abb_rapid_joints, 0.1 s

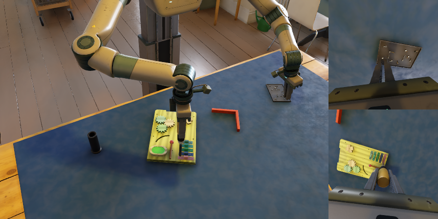R joints 67 45 -77 94 -106 87 -17, 626 -291 953, 1 1 -100, 90 -43 0, 35. L joints 30 44 -48 91 38 -90 115, 556 422 782, 4 24 -97, -99 16 0, 8. Torso joints 846. Base. Camera 1206 -673 1736, -64 34 -69, 47 88 0
T_ROB_R: MoveAbsJ [66.6,45.3,-77.0,94.5,-106.5,86.6,-16.7], vmax, fine, tool0;
T_ROB_R: g_MoveTo 34.6;
T_ROB_L: MoveAbsJ [29.7,44.3,-48.0,91.4,38.1,-89.8,115.0], vmax, fine, tool0;
T_ROB_L: g_MoveTo 8.5;
Set_torso [845.7];
Set_base [0.0,0.0,0.0];

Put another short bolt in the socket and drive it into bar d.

T_ROB_R: MoveAbsJ [66.6,45.4,-77.0,94.6,-106.5,86.7,-16.6], vmax, fine, tool0;
T_ROB_R: g_MoveTo 0.3;
T_ROB_L: MoveAbsJ [29.5,44.2,-48.0,90.9,37.9,-89.3,114.9], vmax, fine, tool0;
T_ROB_L: g_MoveTo 9.2;
